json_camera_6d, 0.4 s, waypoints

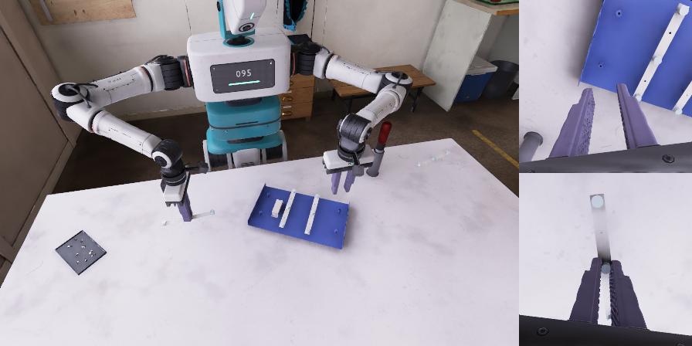R -234 138 948, 4 73 68, 0 68 -73, 11. L 256 48 919, 8 61 79, -98 17 -4, 29. Base. Camera 801, -4 -74 -68
{"right": {"position": [-0.234, 0.138, 0.948], "rotation": [0.999, -0.031, -0.023, 0.005, 0.679, -0.734], "gripper": 0.011}, "left": {"position": [0.256, 0.048, 0.919], "rotation": [0.156, 0.772, -0.616, -0.985, 0.170, -0.036], "gripper": 0.029}, "base": [0.000, 0.000, 0.000]}

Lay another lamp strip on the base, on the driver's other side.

{"right": {"position": [-0.186, 0.120, 0.951], "rotation": [0.914, 0.250, -0.321, -0.405, 0.630, -0.663], "gripper": 0.000}, "left": {"position": [0.363, 0.007, 0.904], "rotation": [0.420, 0.611, -0.672, -0.897, 0.393, -0.203], "gripper": 0.032}, "base": [0.000, 0.000, 0.000]}
